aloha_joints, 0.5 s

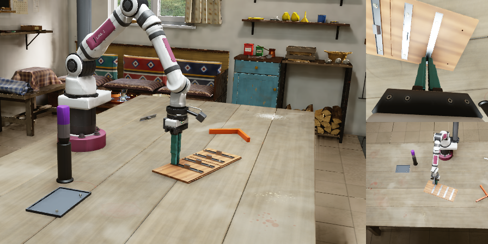R joints 13 42 108 -9 36 170, 379 -88 785, 0 0 -100, -22 -98 0, 5. Camera 752 -1339 1242, -26 93 -25, 96 28 4
[0.230, 0.730, 1.878, -0.156, 0.627, 2.966, 0.06]

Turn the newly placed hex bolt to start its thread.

[0.230, 0.729, 1.878, -0.156, 0.628, 2.966, 0.00]
